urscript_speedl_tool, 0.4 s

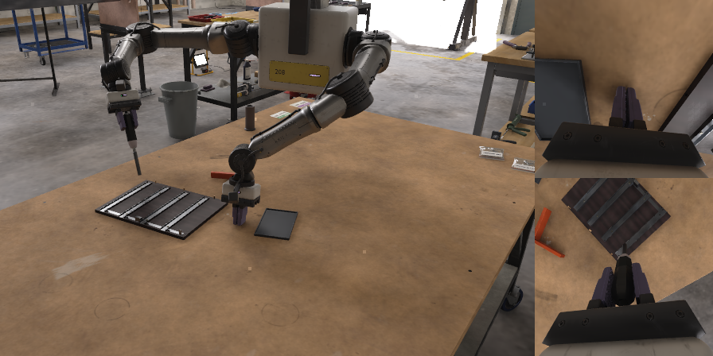R -420 510 1441, 27 82 -50, -87 -1 -49, 27. L -65 690 1182, -6 98 -17, -94 0 34, 2. Base. Camera 705, 1 43 90, 100 -2 0

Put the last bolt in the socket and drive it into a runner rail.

speedl(in_tool([0.082, -0.067, 0.039, 0.00, 0.03, 0.00]), a=5) # right
rq_move(255) # right
speedl(in_tool([0.008, -0.011, -0.073, -0.05, -0.13, -0.11]), a=5) # left
rq_move(255) # left
set_base([0.000, 0.000, 0.000])
